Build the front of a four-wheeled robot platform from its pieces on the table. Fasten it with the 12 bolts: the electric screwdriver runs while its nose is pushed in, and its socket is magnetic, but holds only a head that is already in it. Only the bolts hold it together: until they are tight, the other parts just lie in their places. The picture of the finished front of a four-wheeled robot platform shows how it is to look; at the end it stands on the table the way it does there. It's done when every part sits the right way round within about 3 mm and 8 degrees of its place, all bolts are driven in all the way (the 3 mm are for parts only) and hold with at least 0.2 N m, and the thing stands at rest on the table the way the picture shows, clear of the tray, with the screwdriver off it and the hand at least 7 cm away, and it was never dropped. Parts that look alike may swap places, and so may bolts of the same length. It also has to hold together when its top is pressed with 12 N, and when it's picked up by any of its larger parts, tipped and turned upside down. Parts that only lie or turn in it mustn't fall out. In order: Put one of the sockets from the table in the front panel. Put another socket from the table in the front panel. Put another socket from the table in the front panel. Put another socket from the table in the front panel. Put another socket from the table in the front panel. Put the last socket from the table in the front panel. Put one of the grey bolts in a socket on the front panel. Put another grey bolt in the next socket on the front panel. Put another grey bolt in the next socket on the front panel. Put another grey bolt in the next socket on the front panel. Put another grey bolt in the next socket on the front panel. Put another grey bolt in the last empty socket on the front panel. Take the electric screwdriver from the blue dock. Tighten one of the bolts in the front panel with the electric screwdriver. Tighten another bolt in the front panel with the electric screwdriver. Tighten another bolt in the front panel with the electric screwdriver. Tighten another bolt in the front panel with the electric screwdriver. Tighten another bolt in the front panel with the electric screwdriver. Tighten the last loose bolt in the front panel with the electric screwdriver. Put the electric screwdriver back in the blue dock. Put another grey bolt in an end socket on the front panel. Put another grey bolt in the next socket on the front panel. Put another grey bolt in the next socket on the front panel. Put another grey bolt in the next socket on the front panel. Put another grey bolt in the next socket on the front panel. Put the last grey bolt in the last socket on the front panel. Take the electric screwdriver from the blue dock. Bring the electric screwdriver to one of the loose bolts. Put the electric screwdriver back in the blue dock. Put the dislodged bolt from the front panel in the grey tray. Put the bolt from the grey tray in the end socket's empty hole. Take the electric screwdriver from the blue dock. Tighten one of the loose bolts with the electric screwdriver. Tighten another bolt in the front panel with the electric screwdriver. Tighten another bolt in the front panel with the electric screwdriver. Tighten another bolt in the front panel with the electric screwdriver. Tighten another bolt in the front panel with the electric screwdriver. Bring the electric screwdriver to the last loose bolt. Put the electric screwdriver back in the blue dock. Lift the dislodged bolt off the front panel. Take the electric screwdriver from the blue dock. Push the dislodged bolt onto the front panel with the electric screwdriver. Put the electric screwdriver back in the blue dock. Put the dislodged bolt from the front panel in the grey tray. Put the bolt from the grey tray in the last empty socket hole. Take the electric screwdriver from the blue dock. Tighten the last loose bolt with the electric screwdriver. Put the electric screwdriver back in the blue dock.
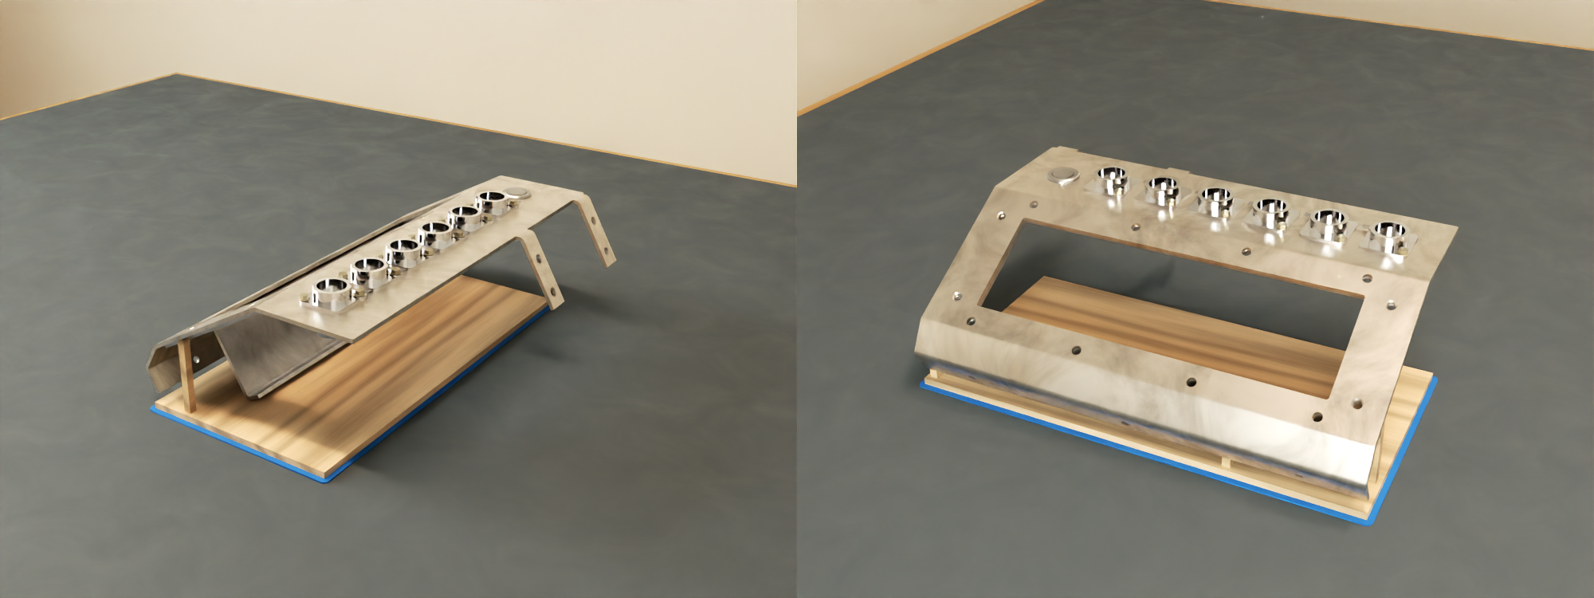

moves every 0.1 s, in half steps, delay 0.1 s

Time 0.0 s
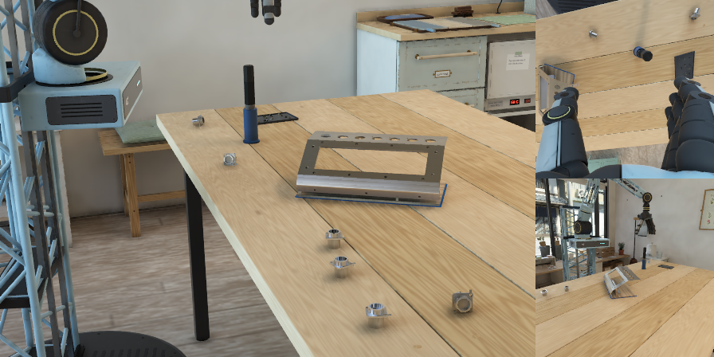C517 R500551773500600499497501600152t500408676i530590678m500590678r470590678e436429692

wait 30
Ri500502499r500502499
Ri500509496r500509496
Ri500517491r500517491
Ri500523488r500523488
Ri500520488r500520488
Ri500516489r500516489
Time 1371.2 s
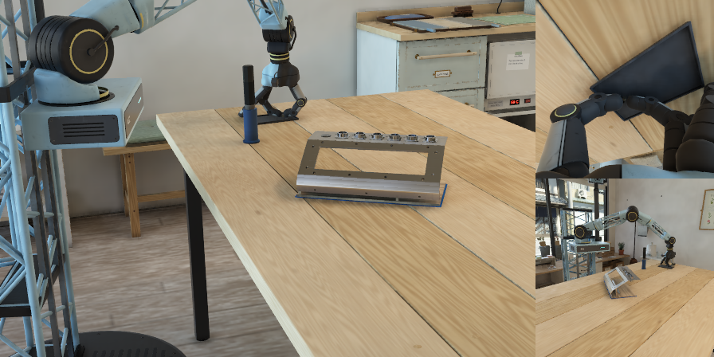C517 R510640857503599511404499528005t500485658i530625657m500513660r470623658e475513755

hold
hold
hold
Ri500499501
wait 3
Rt500502500m500498500
Rt500505500m500495500
hold
Rt500505500m500495500
Rt500500499m500498499r500501499
Ri500495504m500498498r500499501
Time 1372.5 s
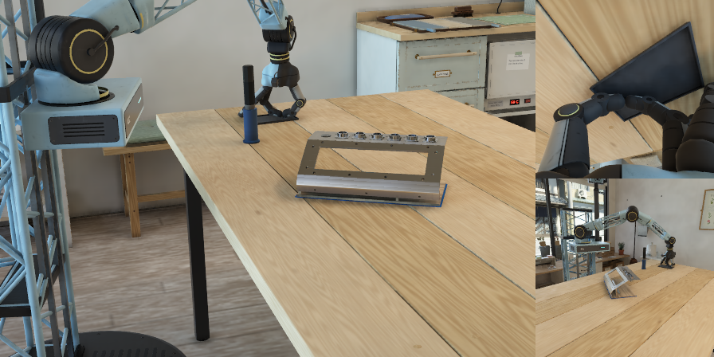C517 R510639857503599511404499528000t500488659i530625657m500510661r470623658e475513755

Ri500494505r500497502
Ri500493506r500497502
Rt500502499i500493506r500498502
Ri500492506r500495504
Ri500493506r500494504
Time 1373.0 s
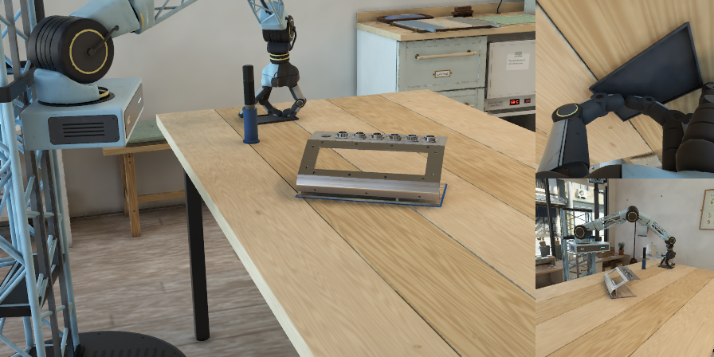C517 R510640857502599511404499528000t500487658i530623658m500510660r470620661e476513755

Ri500493506r500497502
Ri500492506r500498501
Rt500501499i500494505
R503502500i500495504r500499501
R503496500498498499500i500493506
R503484500497494500500i500493505
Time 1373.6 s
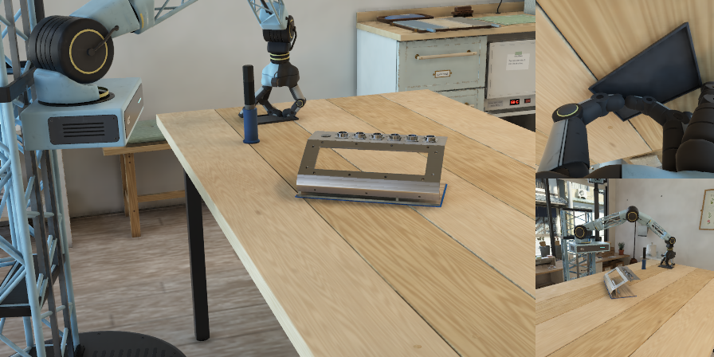C517 R510640857502599511404498528000t500487658i530623659m500510660r470614665e476513755

R495480503489476504500i500495504
R479482509475452508500i500497502
R468492513465440510500i500498502
R466498513462438508500
R465500510463442503500
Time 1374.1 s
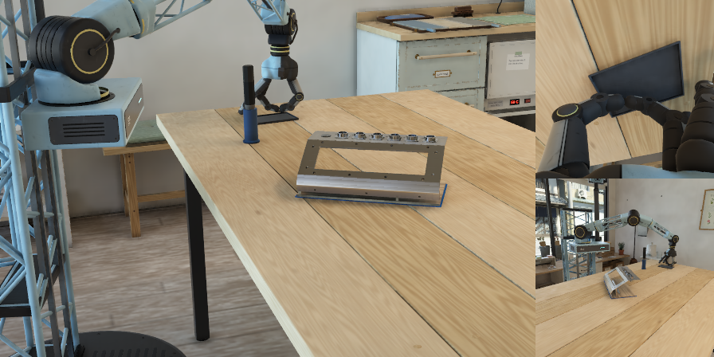C517 R507636858495600495400495498000t500487658i530616664m500510660r470614665e474523761

R463504510472456500500i500501499
R465506510480472499500i500502498
R478508508488486498500
R488510505i500499500
R496508502i500498501
